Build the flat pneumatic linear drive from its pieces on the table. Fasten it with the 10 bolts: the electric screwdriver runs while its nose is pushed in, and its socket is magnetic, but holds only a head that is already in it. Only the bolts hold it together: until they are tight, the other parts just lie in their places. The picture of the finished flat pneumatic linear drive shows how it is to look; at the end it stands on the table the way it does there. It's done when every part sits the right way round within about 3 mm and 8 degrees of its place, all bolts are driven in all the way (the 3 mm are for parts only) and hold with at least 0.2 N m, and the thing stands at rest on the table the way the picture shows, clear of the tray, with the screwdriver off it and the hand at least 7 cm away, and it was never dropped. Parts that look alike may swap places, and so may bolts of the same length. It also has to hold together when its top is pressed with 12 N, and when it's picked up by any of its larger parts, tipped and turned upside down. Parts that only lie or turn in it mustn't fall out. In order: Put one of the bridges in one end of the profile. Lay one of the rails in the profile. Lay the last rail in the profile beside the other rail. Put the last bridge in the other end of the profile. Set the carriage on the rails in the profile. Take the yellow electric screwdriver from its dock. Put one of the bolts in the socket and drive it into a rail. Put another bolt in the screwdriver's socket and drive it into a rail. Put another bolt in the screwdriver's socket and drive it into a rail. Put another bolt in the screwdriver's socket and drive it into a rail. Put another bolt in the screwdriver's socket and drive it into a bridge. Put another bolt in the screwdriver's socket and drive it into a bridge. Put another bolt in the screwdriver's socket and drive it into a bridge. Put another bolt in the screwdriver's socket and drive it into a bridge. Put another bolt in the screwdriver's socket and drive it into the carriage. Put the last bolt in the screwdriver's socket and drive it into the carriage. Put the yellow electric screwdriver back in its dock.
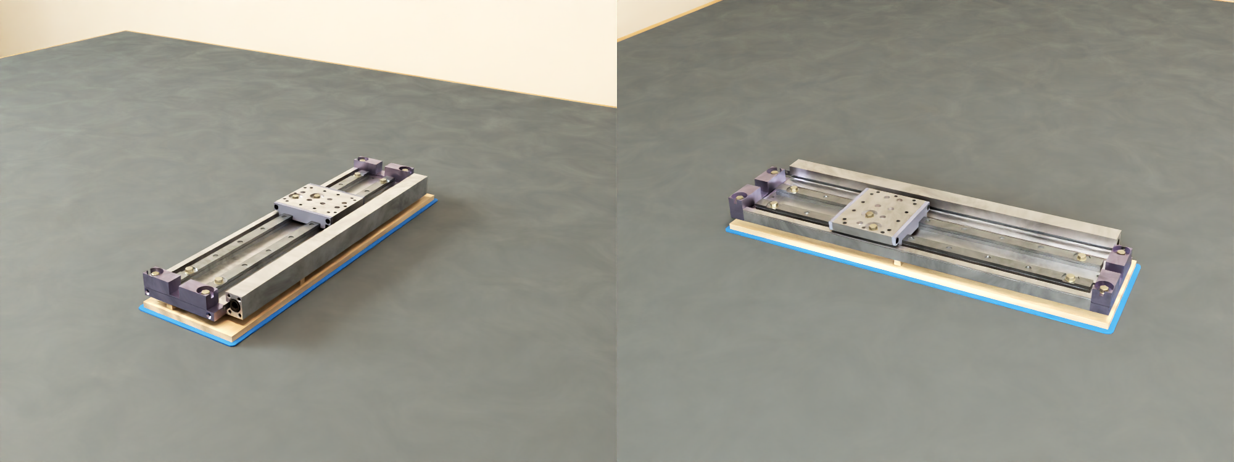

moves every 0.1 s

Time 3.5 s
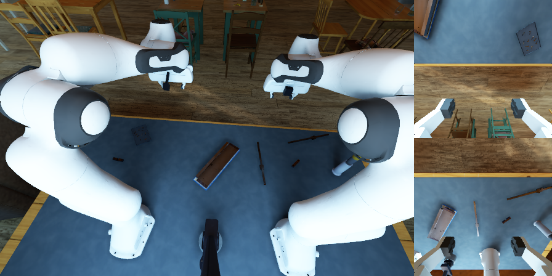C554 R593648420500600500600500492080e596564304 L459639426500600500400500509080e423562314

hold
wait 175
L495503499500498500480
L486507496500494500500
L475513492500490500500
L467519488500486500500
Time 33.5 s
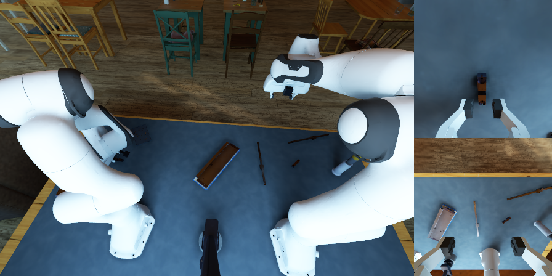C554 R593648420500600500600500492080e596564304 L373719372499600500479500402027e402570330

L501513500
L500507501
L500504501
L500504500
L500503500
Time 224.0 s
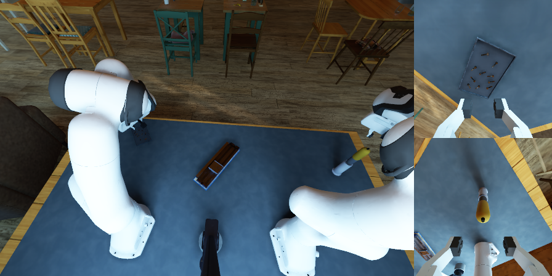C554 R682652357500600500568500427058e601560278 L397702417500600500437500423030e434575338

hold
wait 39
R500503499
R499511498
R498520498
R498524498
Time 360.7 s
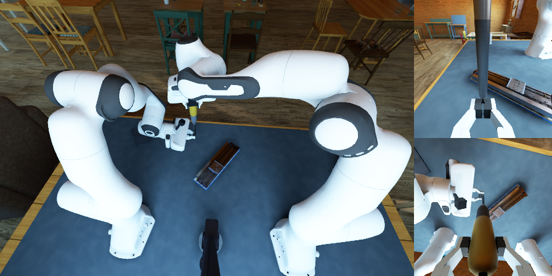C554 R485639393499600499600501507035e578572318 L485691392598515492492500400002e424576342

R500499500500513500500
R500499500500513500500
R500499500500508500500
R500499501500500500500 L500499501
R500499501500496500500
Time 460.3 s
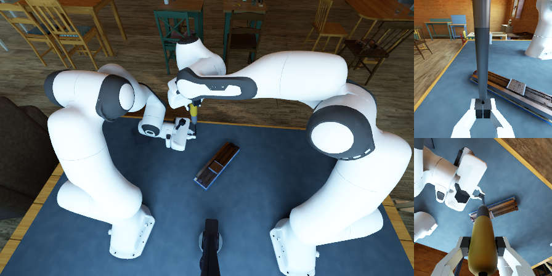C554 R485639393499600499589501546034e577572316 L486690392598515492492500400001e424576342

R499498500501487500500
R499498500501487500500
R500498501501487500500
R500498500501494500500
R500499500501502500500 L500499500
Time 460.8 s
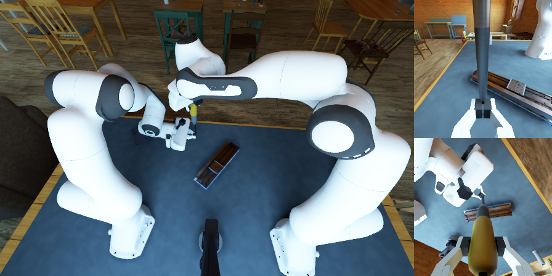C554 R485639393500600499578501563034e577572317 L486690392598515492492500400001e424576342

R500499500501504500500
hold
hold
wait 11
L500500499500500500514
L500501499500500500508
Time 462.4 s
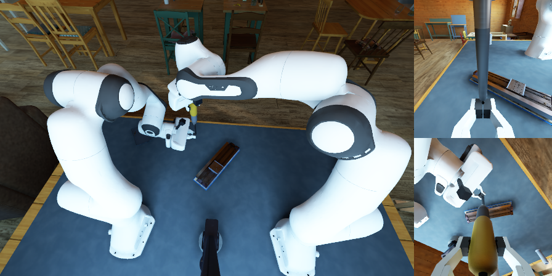C554 R485639393500600499579500561034e577572317 L486690392598516492492500400005e424576341

hold
L499503500
L499508500
L500512500
L500511500
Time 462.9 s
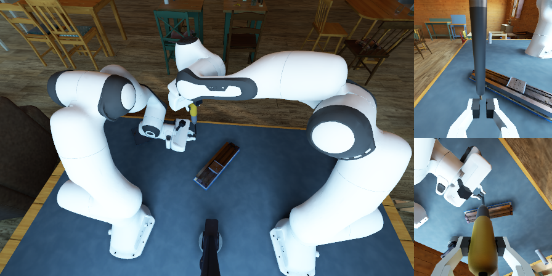C554 R485639393500600500579500561034e577572316 L486693392598516492492500400009e425578344

L500507500
L500503500
hold
hold
hold
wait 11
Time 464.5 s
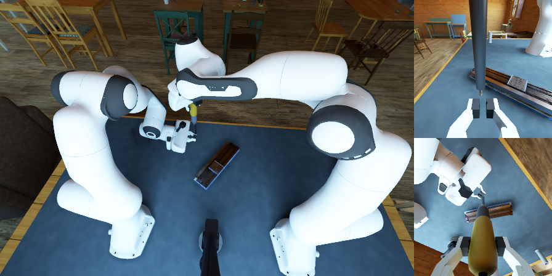C554 R485639393500600500579500561034e577572316 L486695392598516492492500400009e425579345

R503498500
R512497499
R524499498
R536506497
R544512497
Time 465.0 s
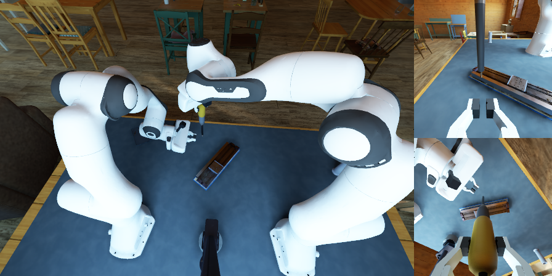C554 R497641392499600500579500561034e580568310 L486695392598515492492500400009e425579345

R550514498
R552514498
R553514499
R552515498
R551515498
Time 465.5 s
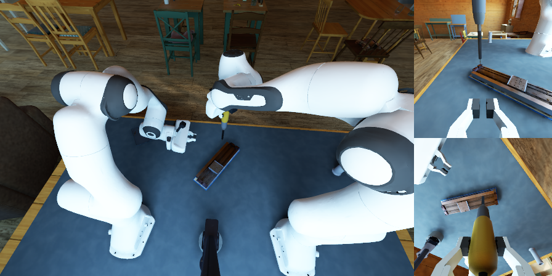C554 R522648391499600500579501561034e585562295 L486695392598515492492500400009e425579345

R549515497
R546514497
R541515497
R530519498
R518521499
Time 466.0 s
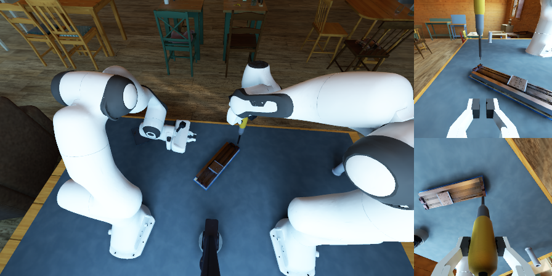C554 R545659390499600500579500561034e586561288 L486695392598515492492500400009e425579345

R508520500
R502515501
R500508500
hold
hold
hold
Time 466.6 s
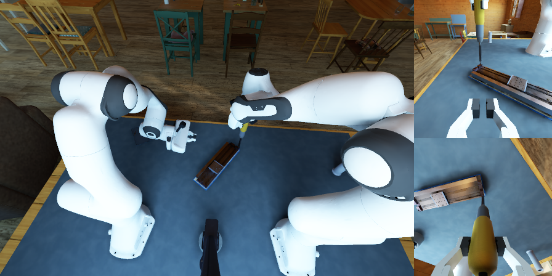C554 R546665390500600500579500561034e587561291 L486695392598516492492500400009e425579345

hold
hold
hold
hold
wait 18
R500501499
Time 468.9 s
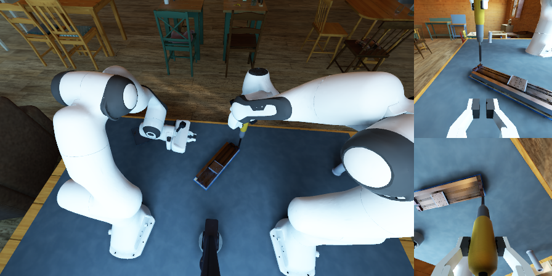C554 R546664390500600500579500561034e587561291 L486695392598516492492500400009e425579345

R499502499
R499503499
R500502500
R500502501
R500501501
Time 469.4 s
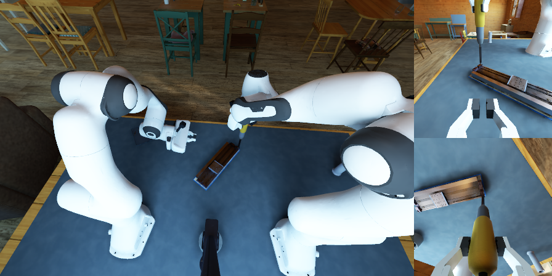C554 R546666390500600500579500561034e587561292 L486695392598516492492500400009e425579345

R500501500
R500501500
R499502500
hold
hold
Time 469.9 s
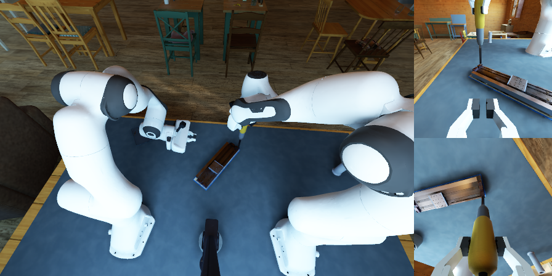C554 R546667390500600500579500561034e587561293 L486695392598516492492500400009e425579345

R500499500
hold
hold
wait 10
R500500500 L493499501
R500502500 L483497502
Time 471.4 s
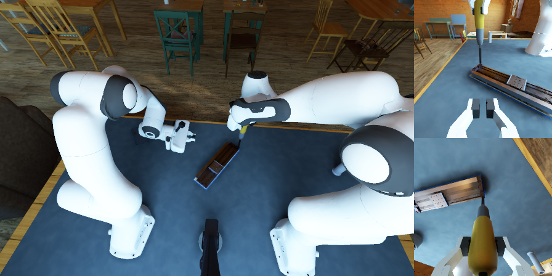C554 R546667390500600500579500561034e587561293 L485695392598515492492500400009e424579345

R500503500 L471497507501500503500
R500503500 L462499512503501508500
R500502500 L457504517505501514500
R500503500 L455509520506501520500
L455511521507502523500
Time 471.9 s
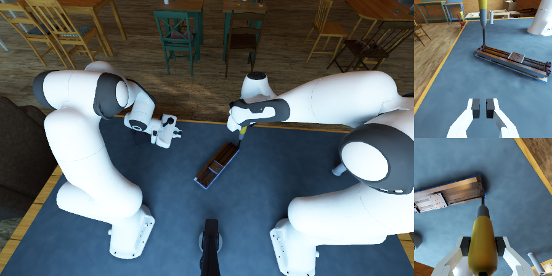C554 R546669390500600500579500561034e587561294 L462697400592538493490505401009e420575341

R500504500 L454512523507503524500
R500504499 L454513523507503524500
R500504499 L454512524507504525500
L455512523507504525500
L454511523507504525500
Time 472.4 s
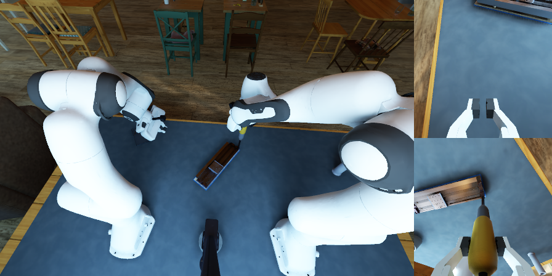C554 R546669390500600500579500561034e587561294 L440702410570571494481511402009e420574339

R500504500 L452512523506504525500
L451512525506505525500
L451513525505505525500e510510512
L452512524505505524500
L454511523504505525500
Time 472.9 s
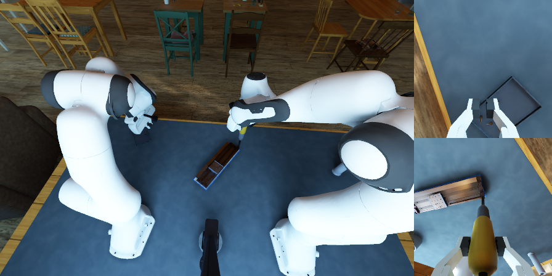C554 R546669390500600500579500561034e587562294 L411709424528596497467507406009e423578344

R500504499 L455511522504505525500
L464513519504505521500
R500504499 L472519514503504516500
L484521508501502510500
L493520504
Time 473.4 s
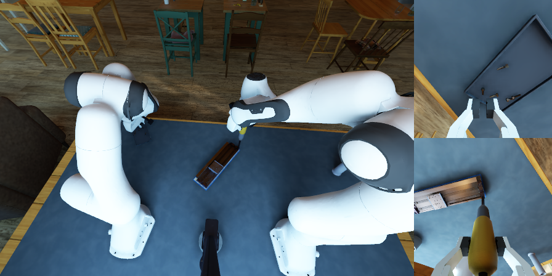C554 R546670390500600500579500561034e587562294 L396717431501600499460500408009e428586353

L498513502
L500506500
R501504499
hold
hold
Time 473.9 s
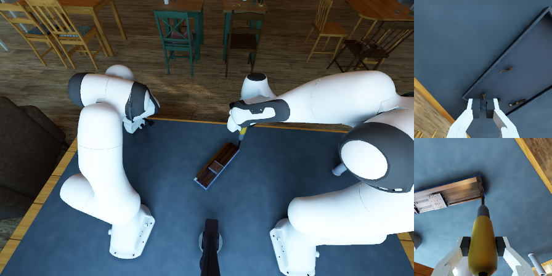C554 R546670390500600500579500561034e588562294 L395720431500600500460500408009e428589355

R500504500
hold
hold
hold
hold
